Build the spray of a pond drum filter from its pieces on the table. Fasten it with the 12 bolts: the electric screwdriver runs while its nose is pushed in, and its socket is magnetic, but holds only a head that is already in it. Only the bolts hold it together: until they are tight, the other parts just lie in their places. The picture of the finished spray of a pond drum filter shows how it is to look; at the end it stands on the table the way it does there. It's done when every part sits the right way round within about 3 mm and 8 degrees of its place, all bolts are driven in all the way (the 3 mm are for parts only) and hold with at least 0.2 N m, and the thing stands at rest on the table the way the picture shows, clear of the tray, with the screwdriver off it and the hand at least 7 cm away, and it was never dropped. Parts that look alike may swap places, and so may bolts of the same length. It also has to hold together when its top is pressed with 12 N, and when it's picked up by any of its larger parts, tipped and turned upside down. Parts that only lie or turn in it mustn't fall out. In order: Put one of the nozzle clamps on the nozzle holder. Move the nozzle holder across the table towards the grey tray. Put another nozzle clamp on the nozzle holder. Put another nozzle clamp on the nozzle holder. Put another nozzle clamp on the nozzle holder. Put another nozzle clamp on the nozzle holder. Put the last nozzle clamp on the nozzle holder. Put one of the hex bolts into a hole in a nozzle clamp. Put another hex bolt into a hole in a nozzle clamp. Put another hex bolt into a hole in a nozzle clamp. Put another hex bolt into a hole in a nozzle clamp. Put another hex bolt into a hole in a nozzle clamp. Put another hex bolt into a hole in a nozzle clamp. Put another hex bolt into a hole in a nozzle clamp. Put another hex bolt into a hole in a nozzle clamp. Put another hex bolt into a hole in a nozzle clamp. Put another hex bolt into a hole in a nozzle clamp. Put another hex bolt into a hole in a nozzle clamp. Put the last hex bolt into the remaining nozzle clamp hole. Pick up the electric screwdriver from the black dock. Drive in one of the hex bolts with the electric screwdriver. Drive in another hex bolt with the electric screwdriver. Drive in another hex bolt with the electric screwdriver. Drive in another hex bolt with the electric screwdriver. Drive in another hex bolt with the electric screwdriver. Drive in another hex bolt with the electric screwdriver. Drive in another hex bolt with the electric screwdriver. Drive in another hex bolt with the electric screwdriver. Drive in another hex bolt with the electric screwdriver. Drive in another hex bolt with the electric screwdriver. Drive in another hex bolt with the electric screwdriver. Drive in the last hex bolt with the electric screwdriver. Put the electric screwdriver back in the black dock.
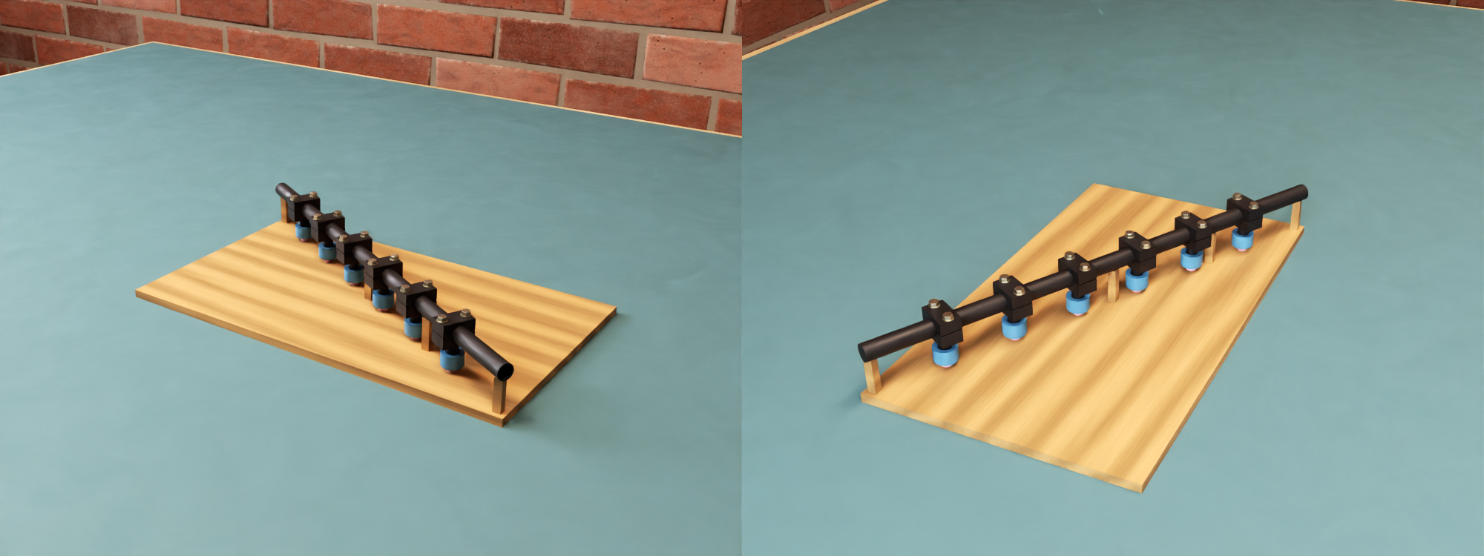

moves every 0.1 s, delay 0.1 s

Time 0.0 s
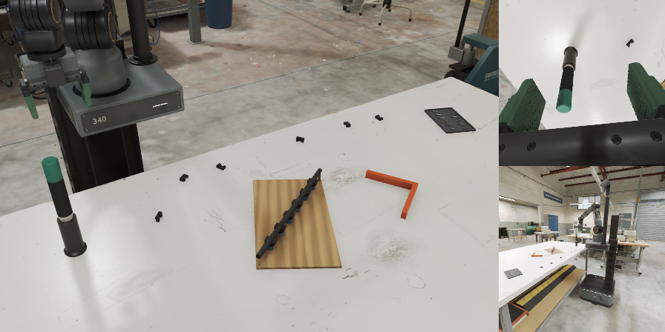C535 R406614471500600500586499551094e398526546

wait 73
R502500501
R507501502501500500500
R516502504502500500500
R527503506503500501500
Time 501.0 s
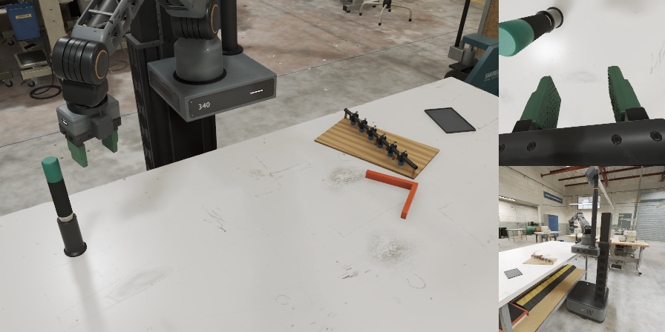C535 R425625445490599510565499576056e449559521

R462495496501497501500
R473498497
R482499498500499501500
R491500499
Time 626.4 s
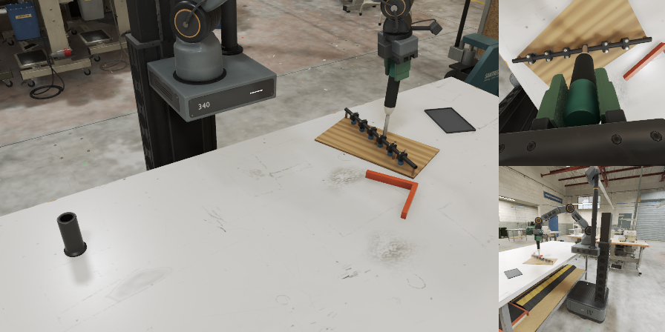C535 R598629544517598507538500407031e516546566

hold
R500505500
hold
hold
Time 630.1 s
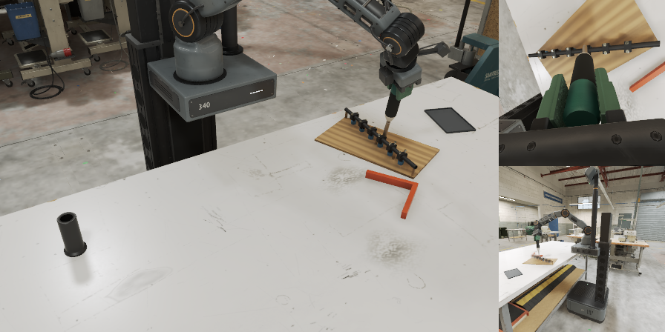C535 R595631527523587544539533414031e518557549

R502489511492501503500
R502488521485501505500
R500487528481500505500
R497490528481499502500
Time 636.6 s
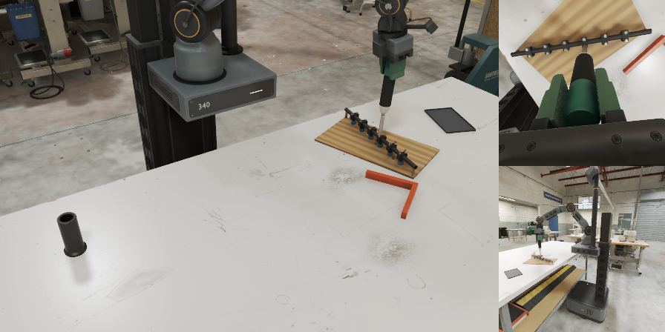C535 R594627543517598508537501407031e513544566

hold
hold
R500504500
hold
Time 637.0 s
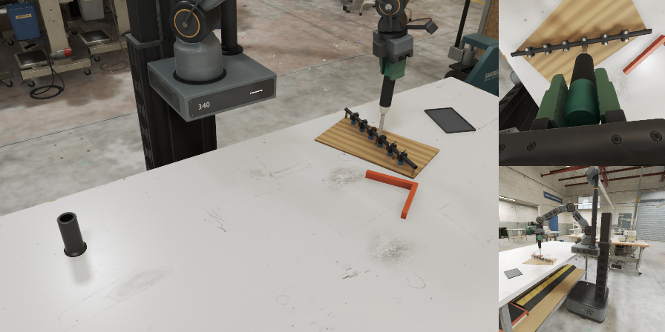C535 R594628543517598508537501407031e513544566

hold
R500504500
R500505499
hold
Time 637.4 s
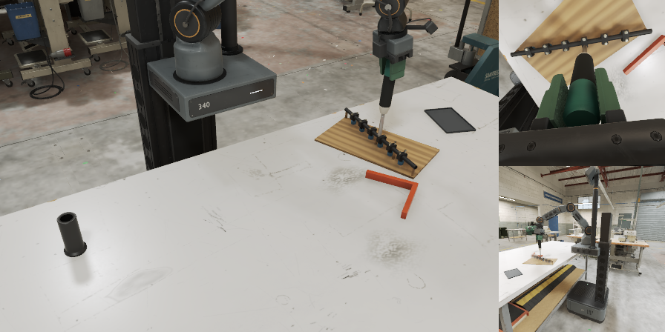C535 R594628543517598508537501407031e513544566

hold
R500504500
hold
hold
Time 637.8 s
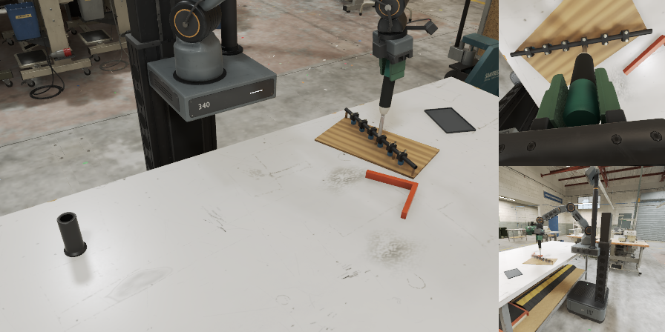C535 R594628543517598508537501407031e513544566

hold
R500505500
hold
hold
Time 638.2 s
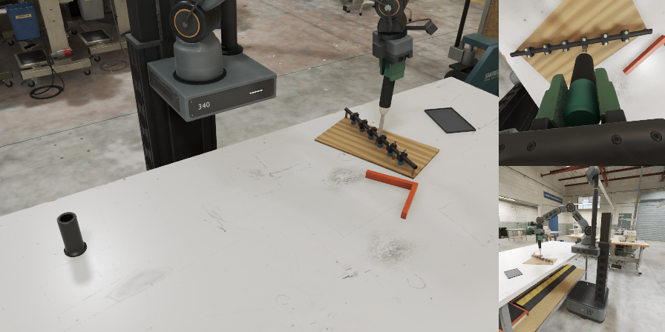C535 R594628543517598508537501407031e513544566

hold
hold
hold
hold
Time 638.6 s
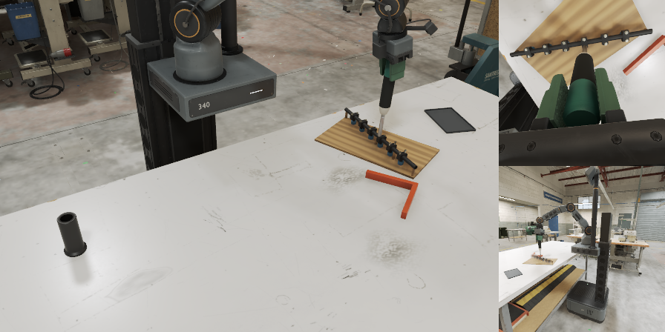C535 R594628543517598508537501407031e513544566

R500505500
hold
hold
hold
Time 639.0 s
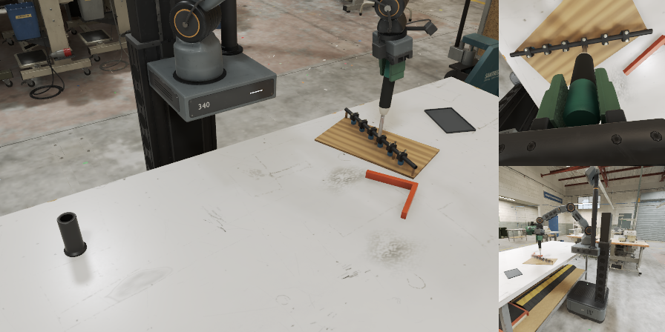C535 R594628543517598508537501407031e513544566

hold
hold
hold
hold
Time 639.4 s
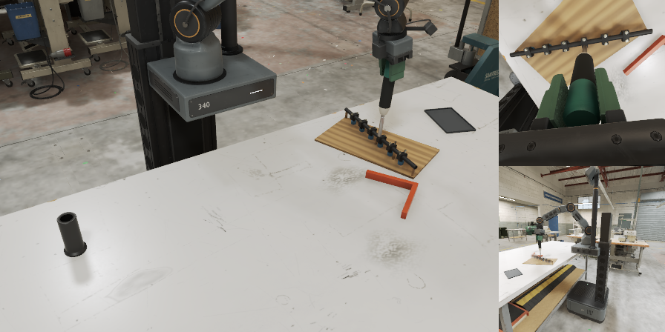C535 R594628543517598508537501407031e513544566

R500505499
hold
hold
hold
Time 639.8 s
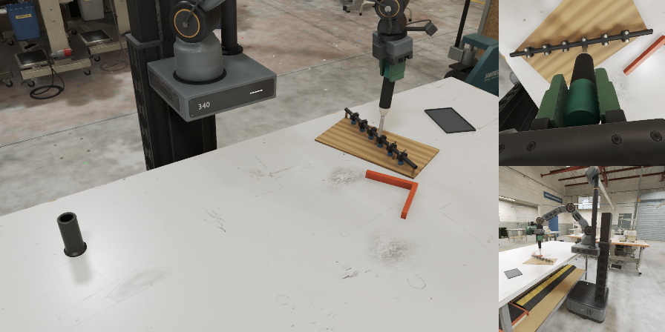C535 R594629543517598508537501407031e513544566

hold
hold
R500505500
hold
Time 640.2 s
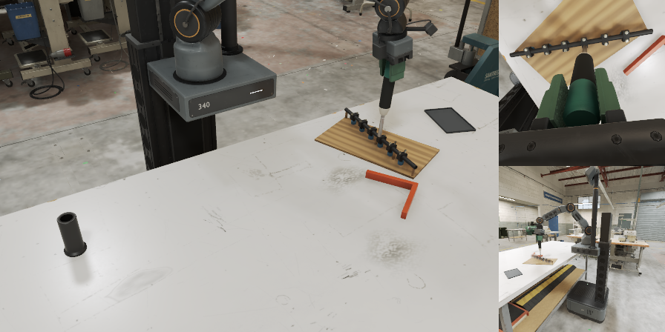C535 R594629543517598508537501407031e513544566

R500504500
hold
hold
R500505500
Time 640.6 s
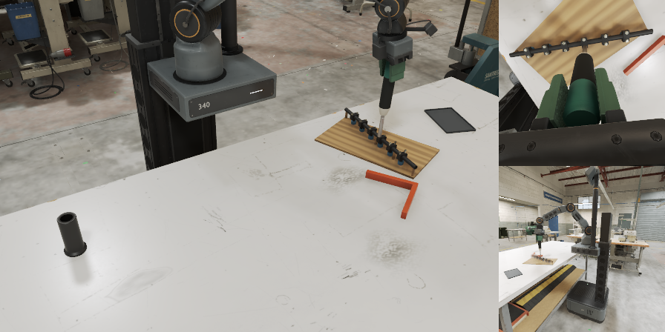C535 R594629543517598508537501407031e514544566

hold
R500504499
hold
hold
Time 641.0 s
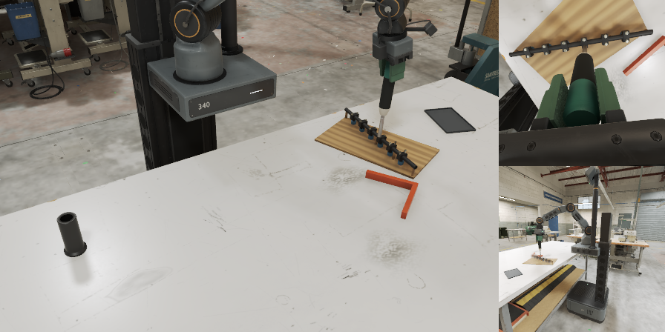C535 R594629543517598508538501408031e514544566

R500505500
hold
R500504500
hold
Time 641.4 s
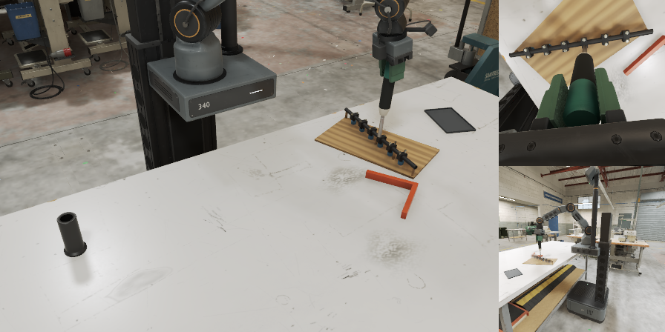C535 R594629543517598508537501407031e514544566

hold
hold
hold
hold
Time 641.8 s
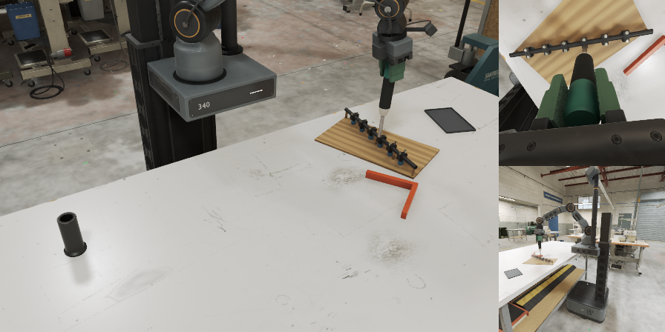C535 R594629543517598508537501407031e514544566

R500505500
hold
hold
hold
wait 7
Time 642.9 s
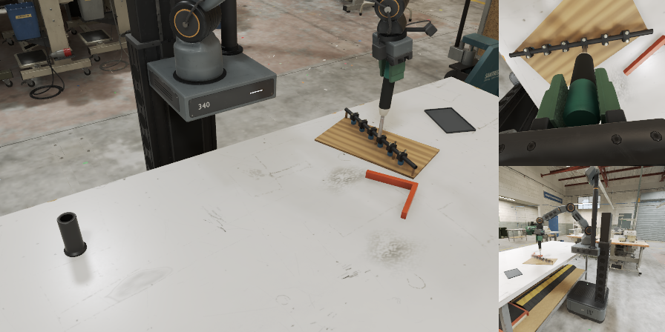C535 R594629543517598507537501407031e514544566

hold
hold
hold
hold
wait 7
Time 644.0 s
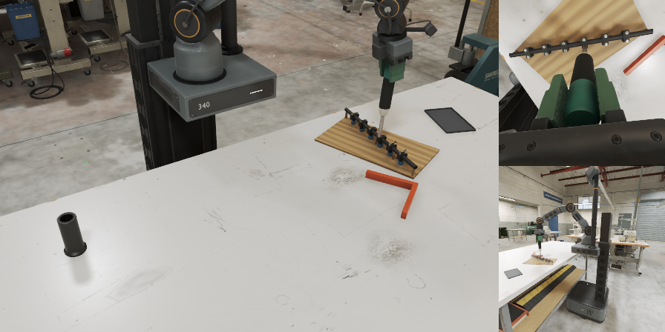C535 R594629543517598507537501407031e514544566

hold
hold
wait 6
R500503500
R500501500
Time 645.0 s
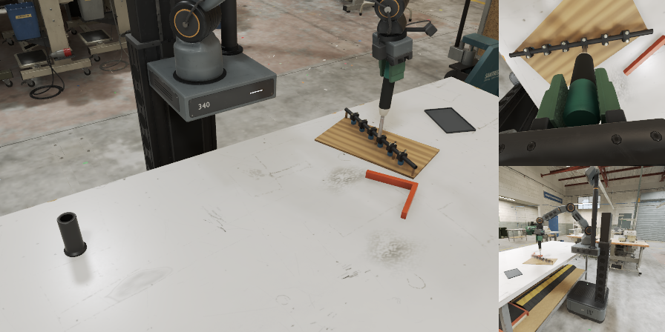C535 R594629543517598507537501407031e514544566

R500499499
R500499497501500500500
R499500490505500499500
R497501483509500498500
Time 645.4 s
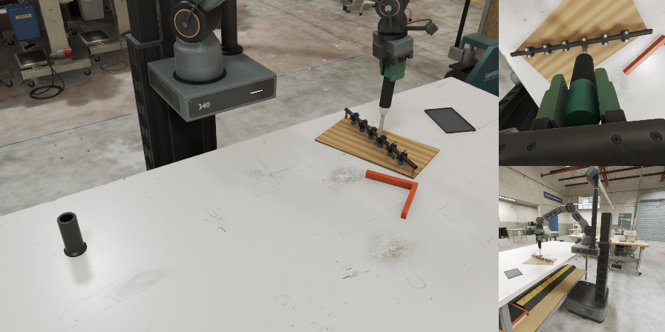C535 R594628542517598509537502407031e513544566

R497502479512500498500
R497503478512500498500
R497504478512500498500
R496506478512500497500
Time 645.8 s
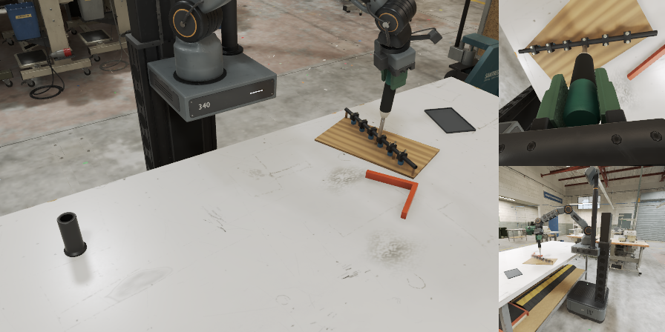C535 R593629533520594529538520410031e514548558

R497507480511500498500
R498506484509501498500
R499501491504501499500
R500496497
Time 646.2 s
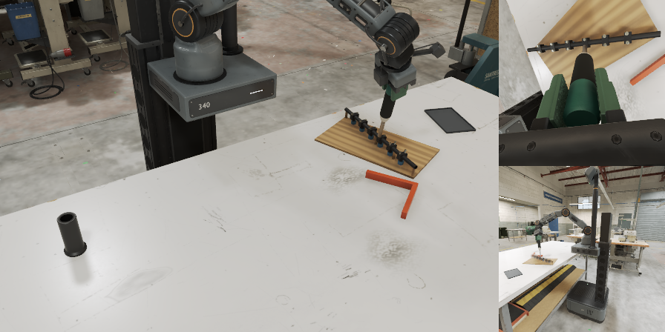C535 R591631525523586545538534414031e516555548

R501492500498500500500
R501490502497500500500
R505488508491500501500
R511486516485500502500
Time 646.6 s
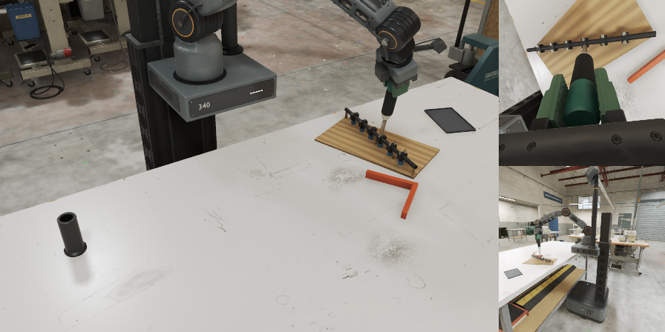C535 R592628525523589540538530413031e515554549

R514487520481500503500
R514490518480500503500
R510493514484500502500
R506495510491500501500
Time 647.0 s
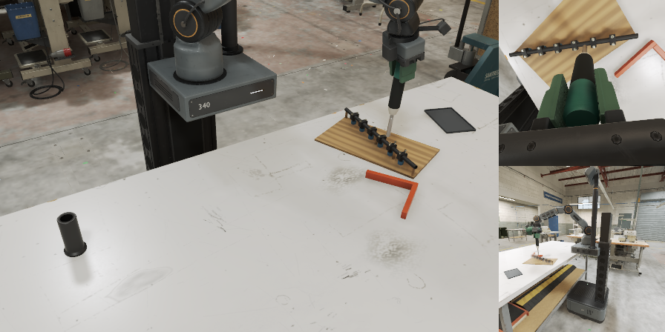C535 R598624533519597514538506408030e516548559

R503498505496500501500
hold
R500500501
R500499501500500500500
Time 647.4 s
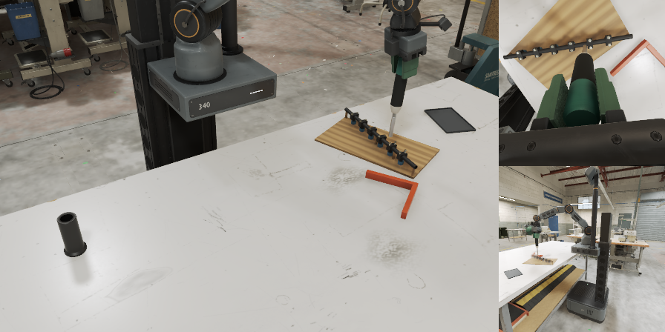C535 R599623535517598508537501407031e516547563

hold
hold
R499499499
hold
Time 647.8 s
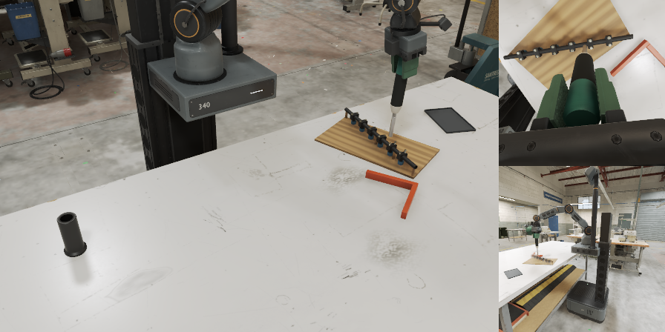C535 R599623535517598508537501407031e516547563

hold
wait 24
R499500498
R499501494
R499502491
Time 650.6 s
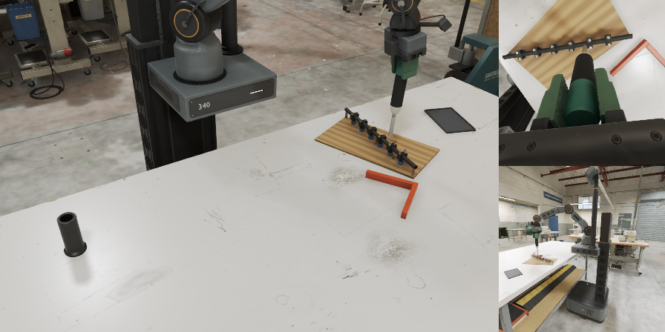C535 R599624535517598508537501407031e516547562

R499502490
R499501493
R500500497
R500500500
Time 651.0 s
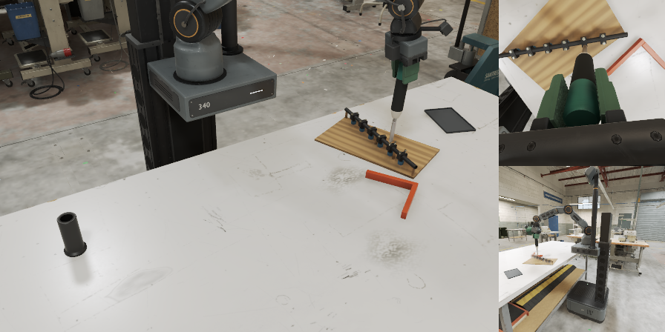C535 R599625531517598508537501407031e517549561

R500501500
hold
hold
hold
hold
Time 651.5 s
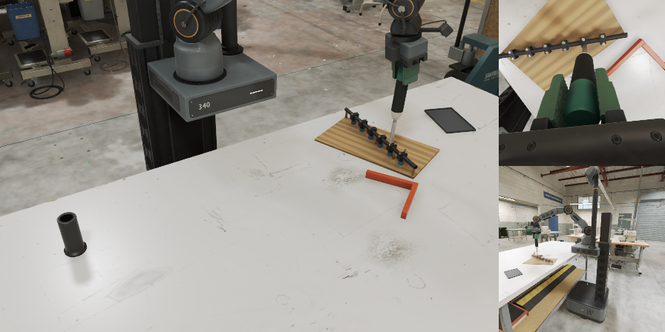C535 R599625531517598508537501407031e517549561

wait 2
R499500500
R499501500
R499501500
R500501500
R500501500
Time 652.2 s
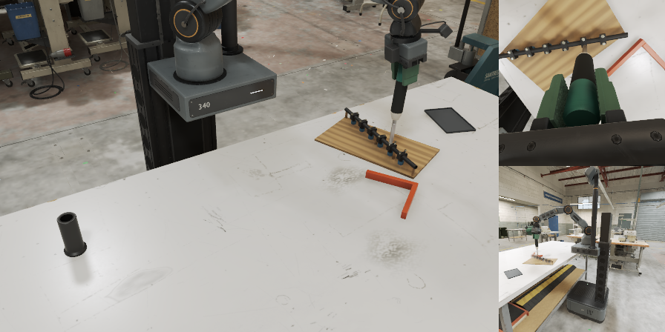C535 R599626531518598508537500407031e517549560

R500499500
hold
hold
hold
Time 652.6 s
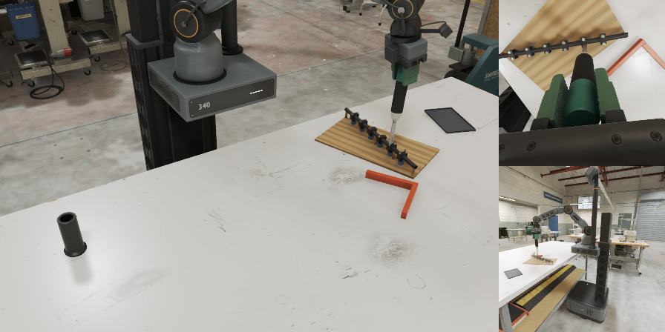C535 R599626531517598508537501407031e517549560

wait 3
R499500500
R499502501
R499503501
R499504501
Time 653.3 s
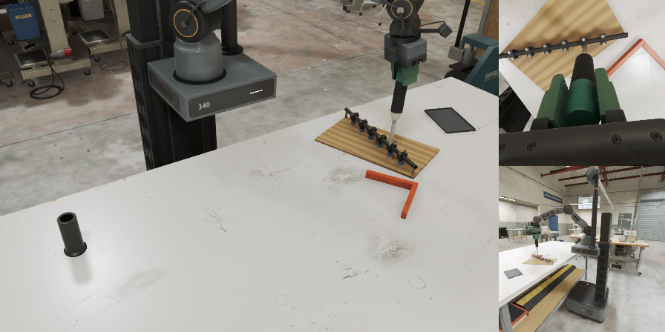C535 R598626531518598507537500407031e517549561

R499504501
R499504502
hold
hold
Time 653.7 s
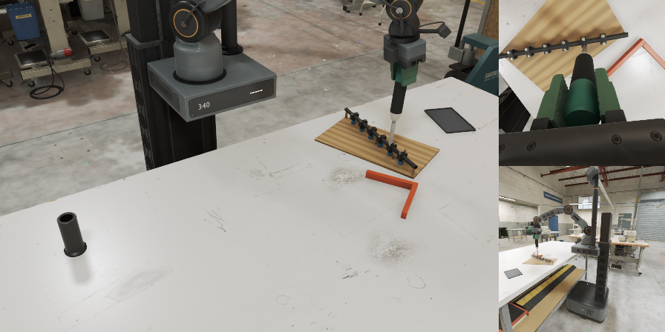C535 R598627532518598507537500407031e517549561

hold
hold
hold
hold
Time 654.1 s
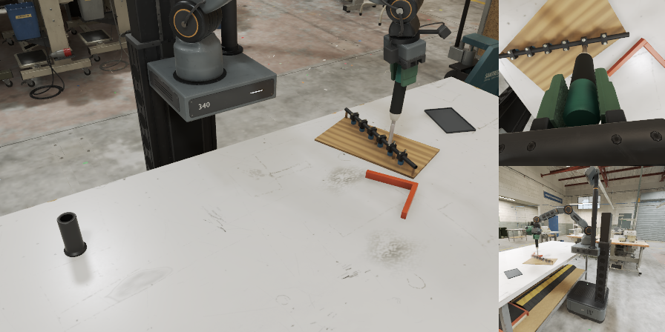C535 R598627532517598507537500407031e517549561

R500503500
R500504500
R500504500
R500504500
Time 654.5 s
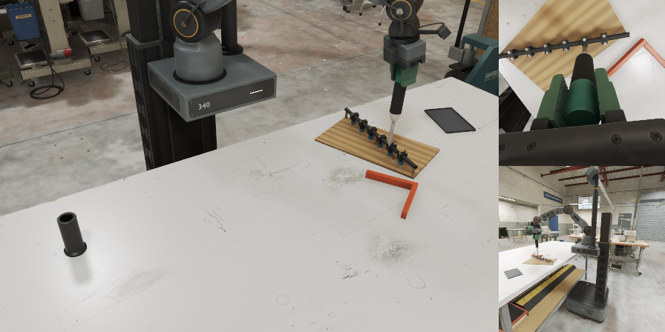C535 R598627532517598507537500407031e517549561

hold
R500505501
hold
hold
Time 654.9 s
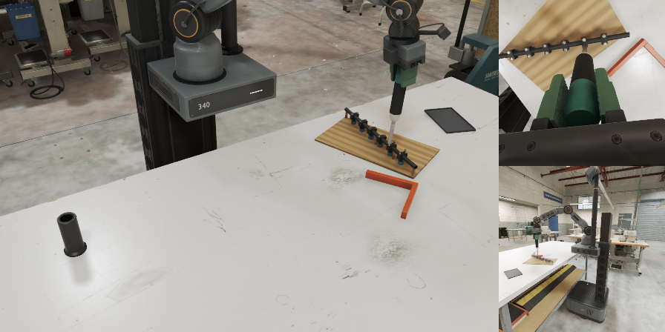C535 R598627532517598507537500407031e517549561

R500504500
hold
hold
hold
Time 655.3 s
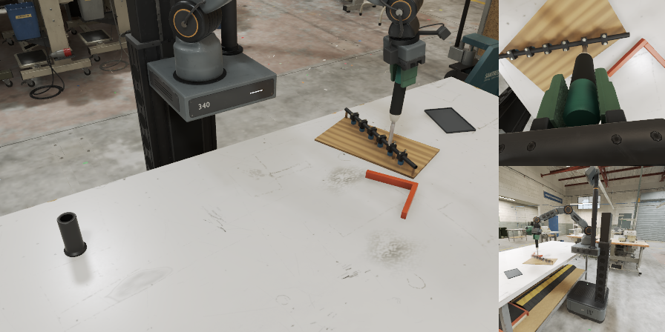C535 R598627532517598507537500407031e517549561

hold
hold
hold
R500505500
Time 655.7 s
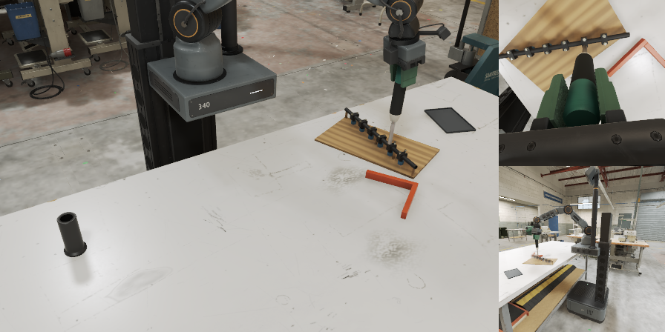C535 R598628532517598507537500407031e517549561

hold
hold
hold
R500505501
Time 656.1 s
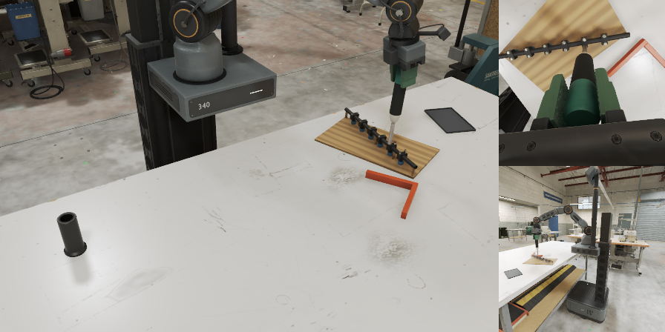C535 R598628532517598507537500407031e517549561

hold
hold
R500505500
hold
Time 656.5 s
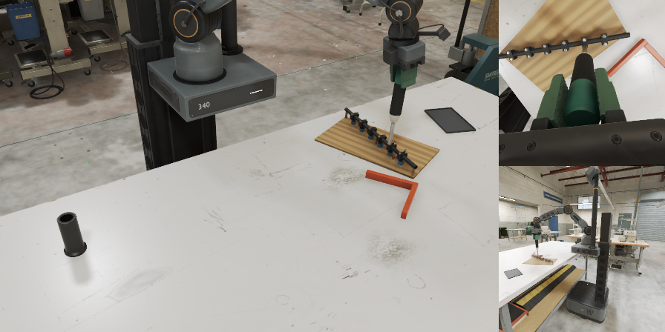C535 R598628532517598507537500407031e517549561

hold
hold
hold
R500505500
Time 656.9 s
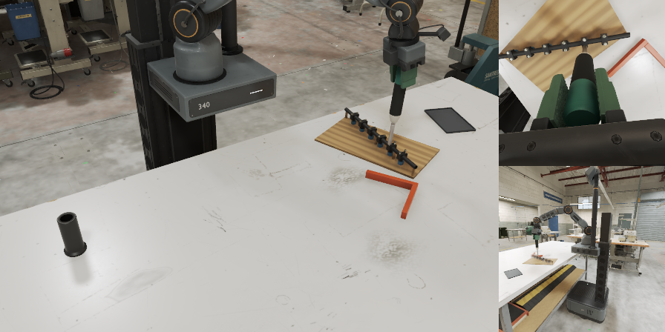C535 R598628532517598507537500407031e517549561

hold
hold
R500505500
hold
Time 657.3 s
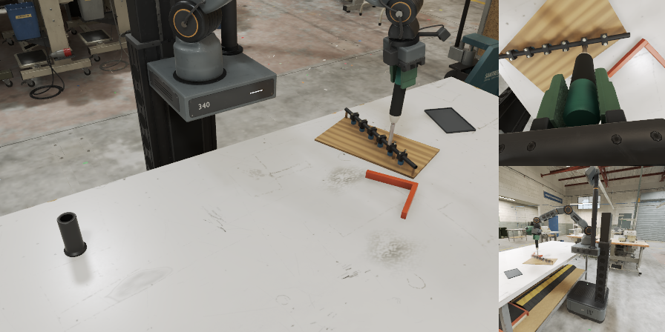C535 R598628532517598507537500407031e517549561

hold
hold
R500505501
hold
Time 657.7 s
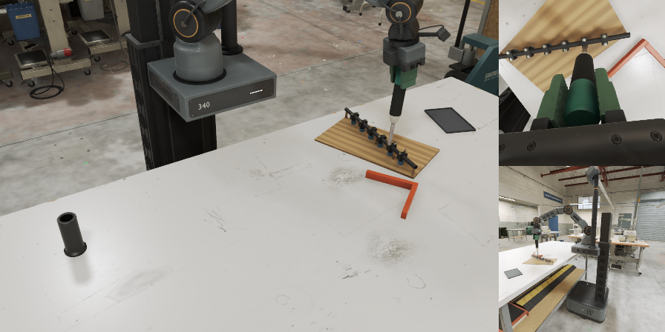C535 R598628532517598507537500407031e517549561

hold
R500505500
hold
hold
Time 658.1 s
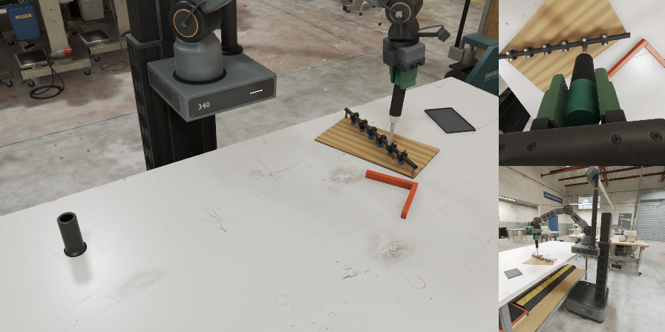C535 R598629532517598507537500407031e517549561

hold
hold
hold
hold
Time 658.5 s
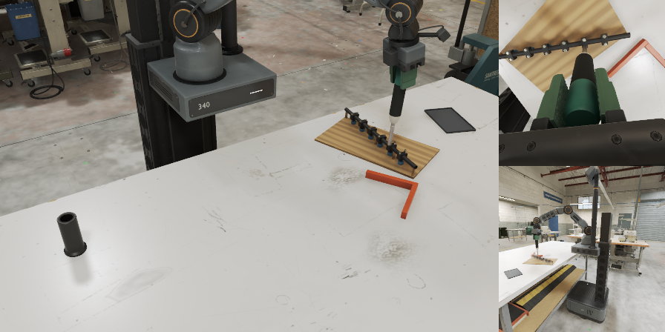C535 R598629532517598507537500407031e517549561

hold
R500505500
hold
hold
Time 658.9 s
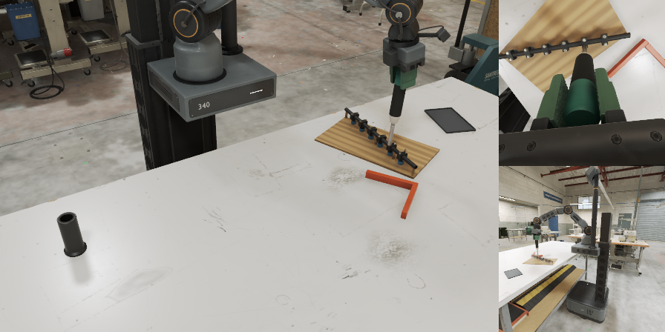C535 R598629532517598507537500407031e517550561

hold
hold
R500505501
hold
